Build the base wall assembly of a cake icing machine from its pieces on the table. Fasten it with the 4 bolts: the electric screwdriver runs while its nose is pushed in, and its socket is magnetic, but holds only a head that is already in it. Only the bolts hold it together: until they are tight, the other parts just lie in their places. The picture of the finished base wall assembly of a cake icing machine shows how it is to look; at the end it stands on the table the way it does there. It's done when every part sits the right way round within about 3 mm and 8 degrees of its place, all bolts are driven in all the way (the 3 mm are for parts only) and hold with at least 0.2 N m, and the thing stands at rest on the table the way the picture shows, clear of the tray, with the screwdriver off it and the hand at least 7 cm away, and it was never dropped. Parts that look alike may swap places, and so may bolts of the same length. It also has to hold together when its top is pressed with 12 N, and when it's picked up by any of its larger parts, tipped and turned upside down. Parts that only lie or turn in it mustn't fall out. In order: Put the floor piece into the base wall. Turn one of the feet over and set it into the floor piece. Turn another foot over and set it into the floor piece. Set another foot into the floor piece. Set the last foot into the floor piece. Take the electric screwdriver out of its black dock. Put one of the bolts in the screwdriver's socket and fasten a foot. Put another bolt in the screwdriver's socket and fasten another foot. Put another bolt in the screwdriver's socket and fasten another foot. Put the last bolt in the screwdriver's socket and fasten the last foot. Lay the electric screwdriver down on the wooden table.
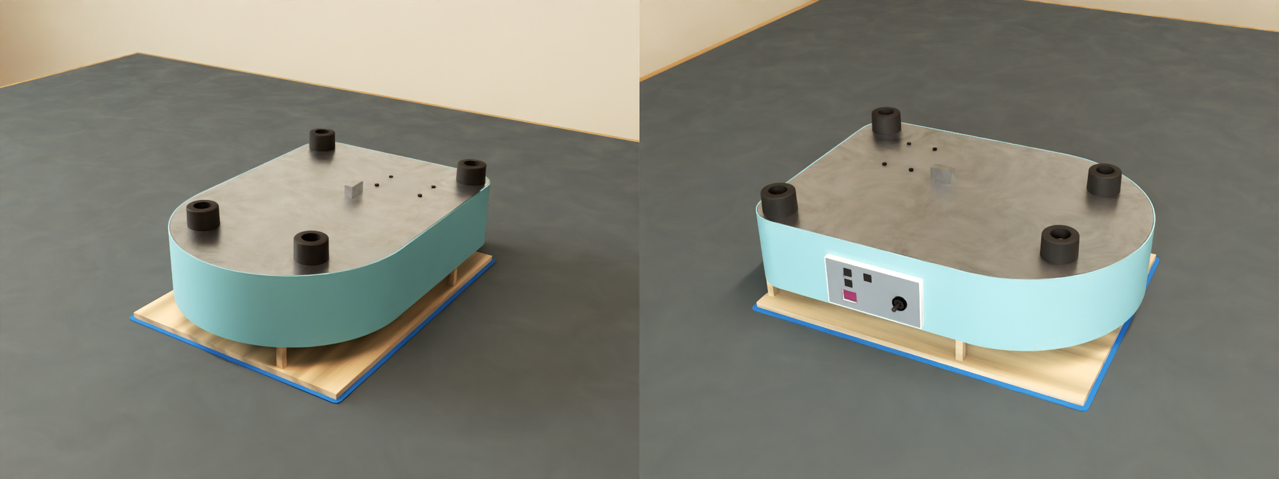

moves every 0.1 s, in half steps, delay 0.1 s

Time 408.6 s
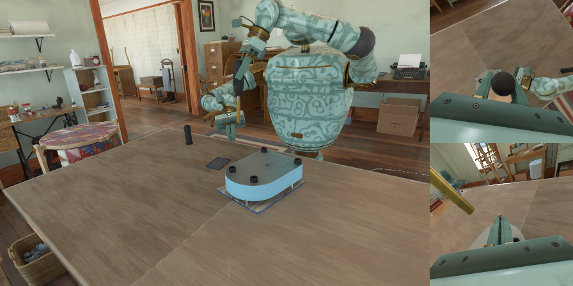C522 R509584459499537407402516508003e485573578 L513531463448585490485502599037e607512464

L487528492
L499522496
L502510500
L502500502
hold
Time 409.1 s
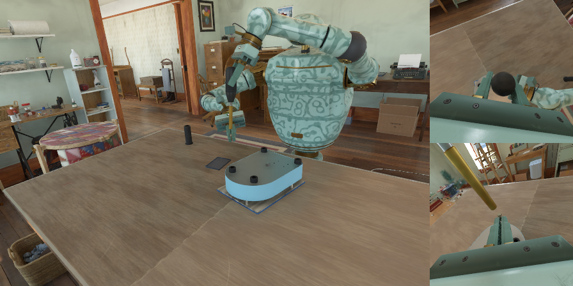C522 R509584459499537407402516508003e485573578 L509536462447584488482502598037e606515463

hold
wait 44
L502498502498502500500
L502504502498512500500
L502512500498526500500
L500516500498534498500
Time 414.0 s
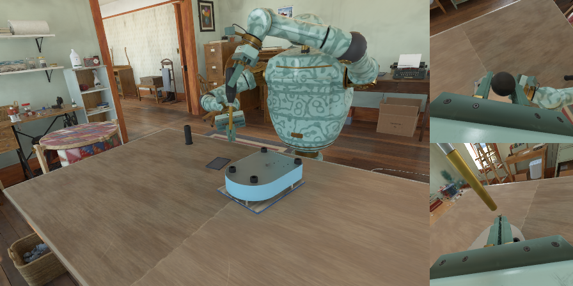C522 R509584459499537407402516508003e485573578 L509537462446584491488503599037e606517461

L500516500498532498500
R500496502 L500512502500522498500
L502508502500508500500
L500504502
hold
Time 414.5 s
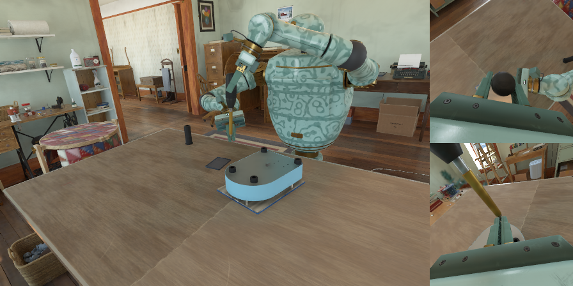C522 R509584459499537407402516508003e485573578 L509541462446584501507504600037e606521460

L498500500
L496500501
R500496502499500504500
R500496502500500510500
R498496502501500518500 L500500502
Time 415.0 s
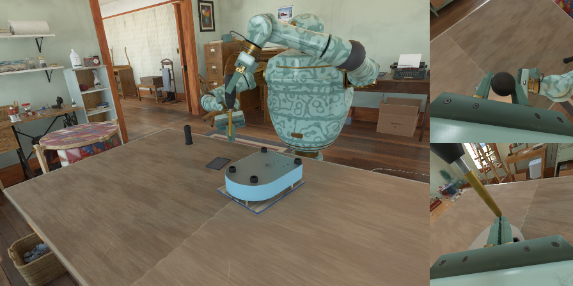C522 R509585459498537407401514508003e485573578 L508542461447585501507504600037e605521461

R498494502500500524500 L502500502
R498494502500502524500
R498494502501502520500 L502502500
L504500501
R500498502501500504500 L504500501
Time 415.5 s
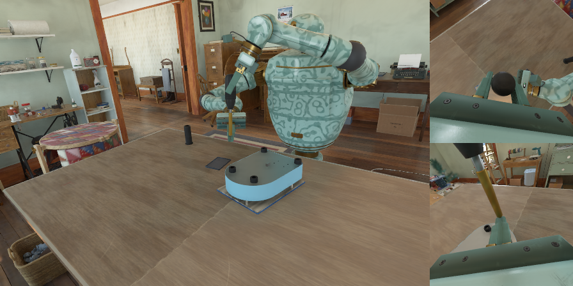C522 R508584459490538408401496509000e486572577 L509542461446584501507504600036e606522460

hold
R500498502
hold
hold
hold
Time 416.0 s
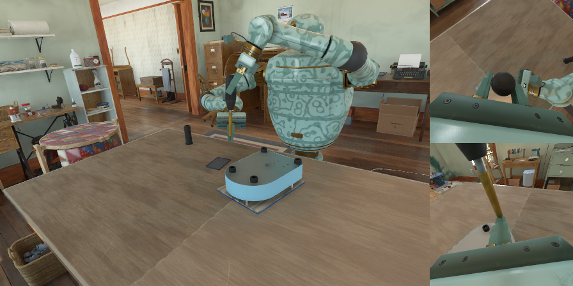C522 R508584459490538408401495509000e486572577 L509542461446584501507504600037e606522460

hold
hold
R500496502498500500500
hold
R502498502
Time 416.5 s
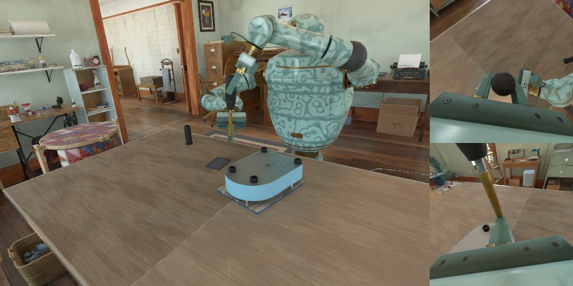C522 R508584459490537408401495509000e486572577 L509542462446584501507504600037e606522460

hold
hold
hold
hold
hold
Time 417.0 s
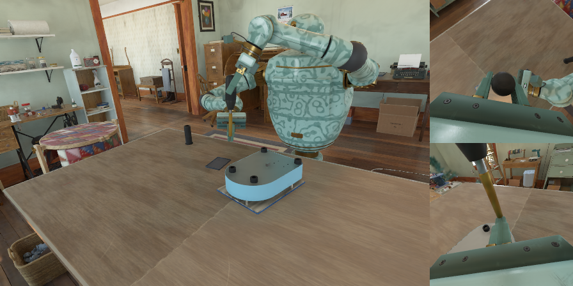C522 R508584459490537408401495509000e486572577 L509542461446584500507504600036e606522460

hold
hold
hold
hold
hold
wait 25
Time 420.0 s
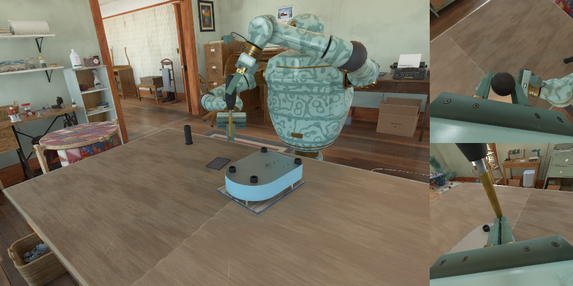C522 R508584459490537408401495509003e486572577 L509542461446584500507504600037e606522460

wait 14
R500500500500500500514
R500500500500500500512 L502496502
hold
R502498502 L502494502
hold
R504496510
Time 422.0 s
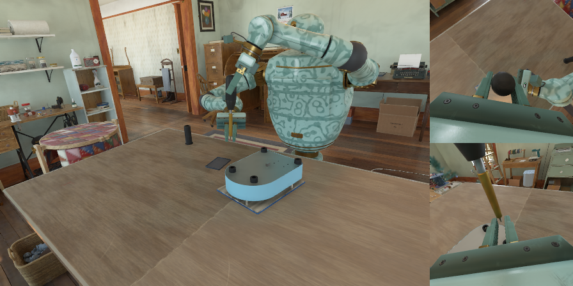C522 R508584459490537408401495509015e486572577 L509542461446584500507504600037e606522460

R504492522
R495488541502502500500 L502486502
R483488558506504497500 L502474502
R462500565513510496500 L502486502500496500500
R439516563519516493500 L500516502502488498500e500496502
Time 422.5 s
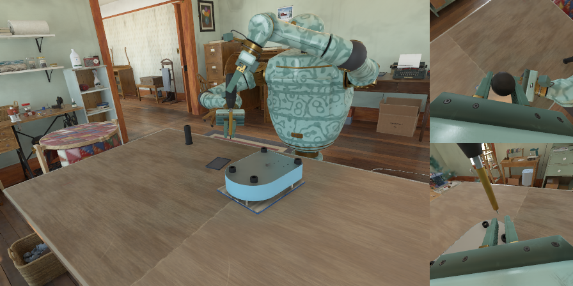C522 R507583467489539409401496510015e483570584 L509540461446584500507504600037e605521460

R427528559523518492500e486470549 L493558495505480495500
R423530560525520490500 L489584494507476493500e489528498
R423534560525520490500 L487592492507478493500
R422522558523520492500 L491564495503484495500
R435526560523518492500 L503556504502490498500
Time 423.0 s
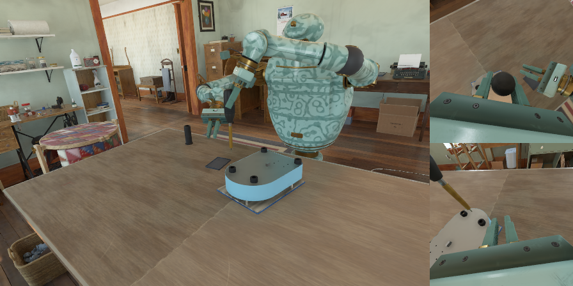C522 R486590484478559422404500527015e481561599 L506557460451587495489499599037e603527460

R440522553521516492500 L503548504
R454518540515512495500 L500542500
R470510525510508496500 L500530500
R486502514506506499500 L502512502
hold
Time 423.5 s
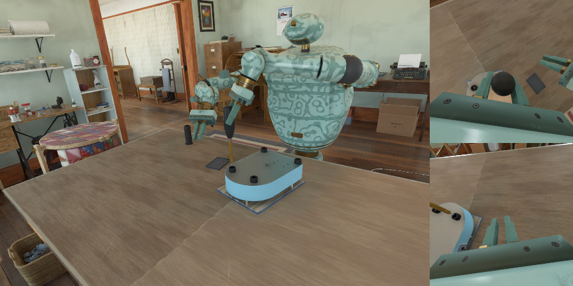C522 R474595495473570434408501538015e480558604 L506569460452587494486499599037e603532458

hold
R500500500
hold
hold
hold
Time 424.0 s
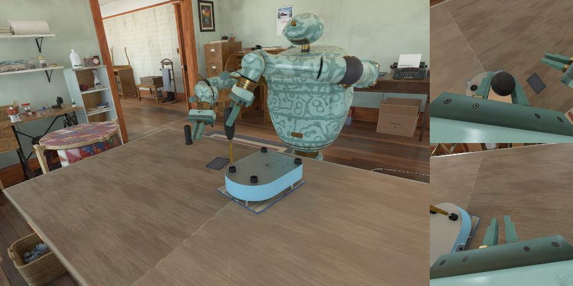C522 R473595495472571435408500539015e480558603 L506569460452587494486499599037e603532458

hold
R502498502
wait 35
L502500502
L503502504
L503504504
L504506501
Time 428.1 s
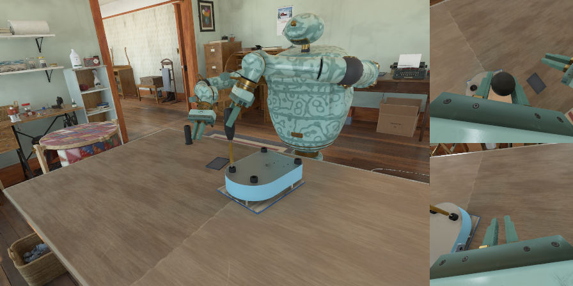C522 R473595495472571435408500539015e480558604 L506570460452587494486499599037e604533458

L504506499
L502506500
L502504502
L502504502
L502502502
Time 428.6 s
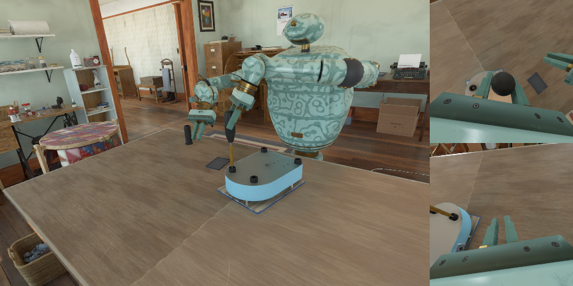C522 R473595495472571435408500539015e480558604 L507572460452587494486499599037e604534458

L502502502
L502502502
hold
L502500502
L502502502
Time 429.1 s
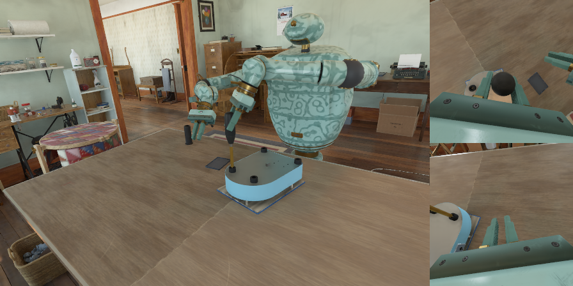C522 R473595495472571435408500539015e480558604 L507573460452587494486499599037e604534457

L502502500
L502502500
L502502502
hold
hold
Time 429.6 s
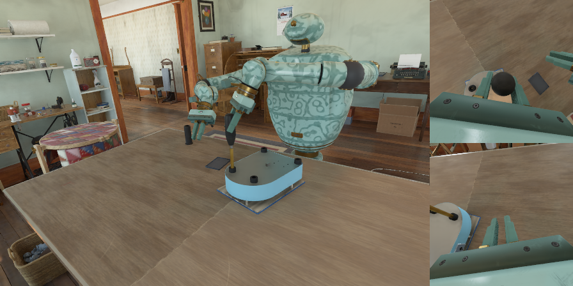C522 R473595495472571435408500539015e480558604 L507575460452587494486499599037e604535457

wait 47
L502498500
L502502500
L502508502
L502512502
L500514500
L500514500
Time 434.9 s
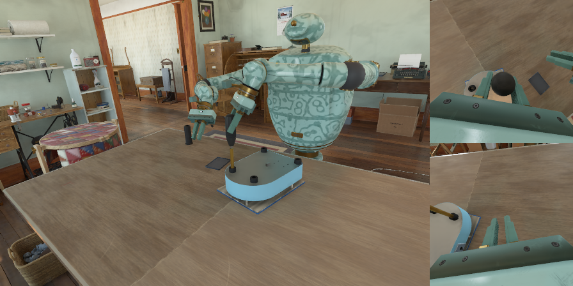C522 R473595495472571435408500539015e480558604 L507576460451587494486499599037e605536457

hold
hold
L500512500
hold
L500512500
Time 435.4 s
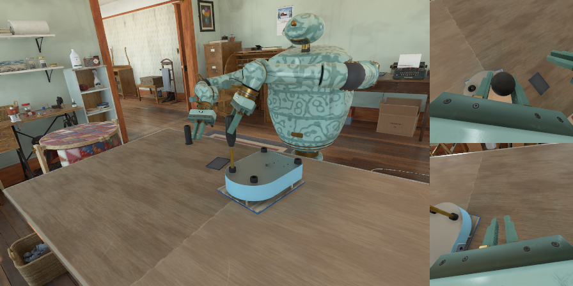C522 R473595495472571435408500539015e480558603 L507576460451587494486499599037e605536457

hold
L500512500
hold
hold
hold
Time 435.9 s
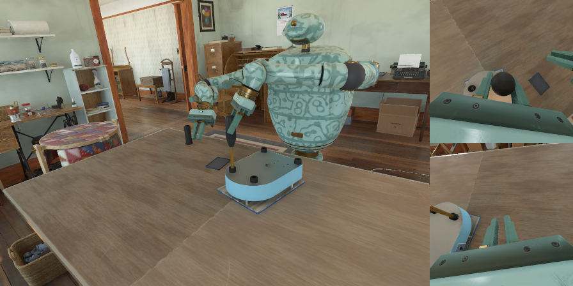C522 R473595495472571435408500539015e480558604 L507576460451587494486499599037e605536457

hold
L498512502
hold
hold
hold
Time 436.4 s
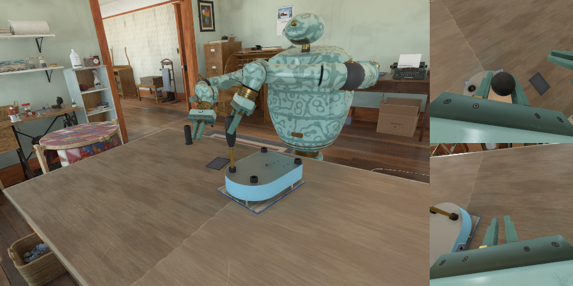C522 R473595495472571435408500539015e480558604 L507576460451587493486500599037e604536457

hold
hold
L500510502
hold
L502510500
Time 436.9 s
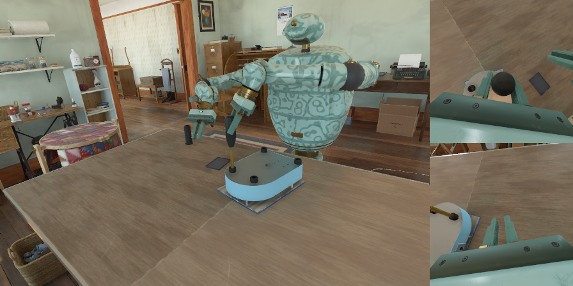C522 R473595495472571435408500539015e480558604 L507577461451587493486500599037e605536457

hold
L500512500
hold
hold
hold
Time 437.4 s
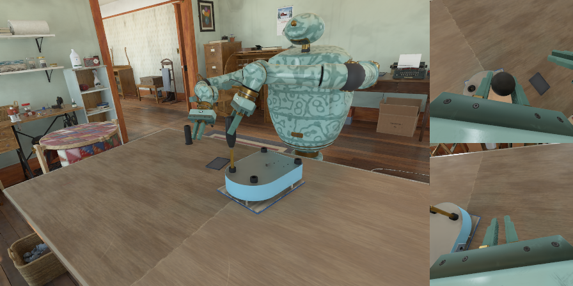C522 R473595495472571435408500539015e480558604 L507577460451587494486499599037e605537457

hold
hold
hold
L500510500
hold
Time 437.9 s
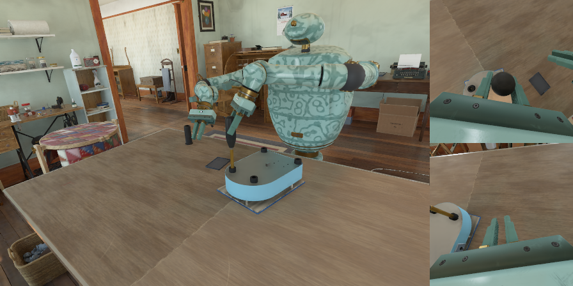C522 R473595495472571435408500539015e480558604 L507577460451587494486499599037e605537457

hold
hold
L500510502
hold
L500512500
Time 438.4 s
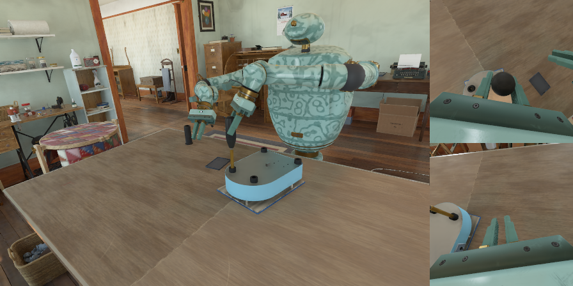C522 R473595495472571435408500539015e480558604 L507577460451587494486499599037e605537457

hold
hold
hold
hold
hold
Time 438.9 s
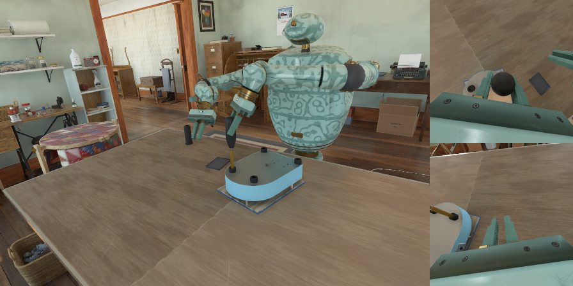C522 R473595495472571435408500539015e480558604 L507577460451587494485499599037e605537457

hold
hold
hold
hold
hold
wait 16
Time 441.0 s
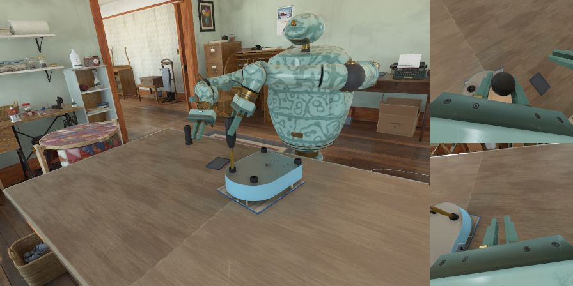C522 R473595495472571435408500539015e480558604 L507577460451587494486499599037e605537457

hold
hold
hold
hold
hold
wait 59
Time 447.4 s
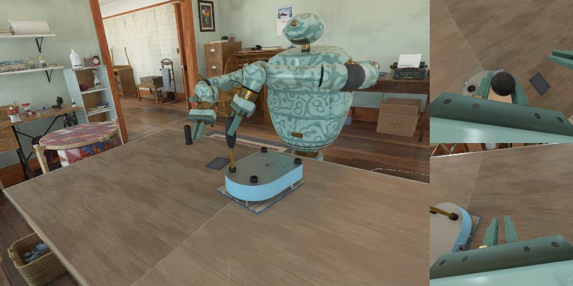C522 R473595495472571435408500539015e480558604 L507577460451587494486499599037e605537457

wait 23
L500502500
L500490500
L500468498e497476505
L500444500
L507426493495504497500
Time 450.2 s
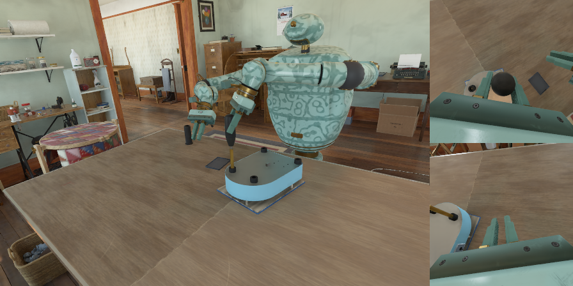C522 R473596495472571435408500539015e480559603 L506572460452587494486499599037e604533457

L517432483493510493500
L527458467488514488500
L533486452483518483500
L537506445479522481500
L540510447479524481500
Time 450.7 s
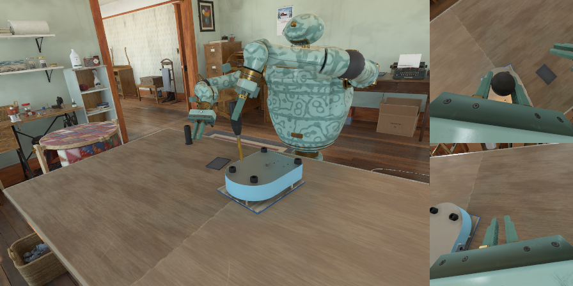C522 R473595495472571435408500539015e480558603 L513563450462592489501512599037e605528458

L542512446478524479500
L540514447480522479500
L542516446478522479500
L542514448478524479500
L542514450478524479500
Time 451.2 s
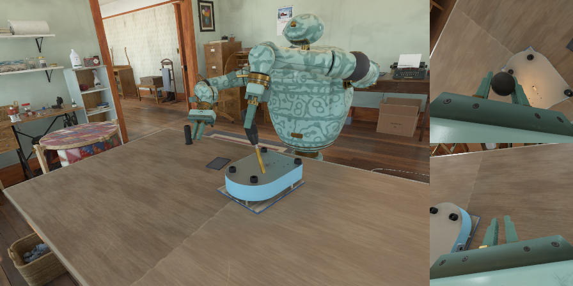C522 R473595495472571435408500539015e480559603 L524568436476594478526528592037e608530456

L542516448480522479500
L542518448480522479500
L542520448478522479500e520506487
L542524450479524481500
L543524452481524481500
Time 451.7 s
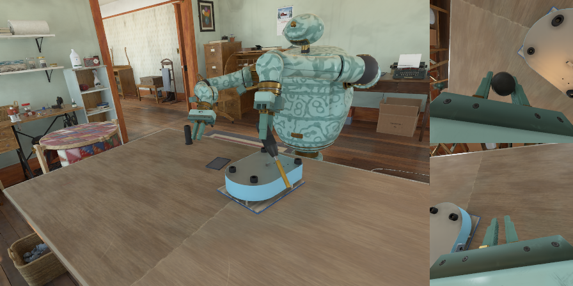C522 R473595495472571435408500539015e480559603 L533573423486593465548537579037e611531453

L545526452480522479500
L547526454478522479500
L545530456478524479500
L545530456478524479500
L545532456480522479500
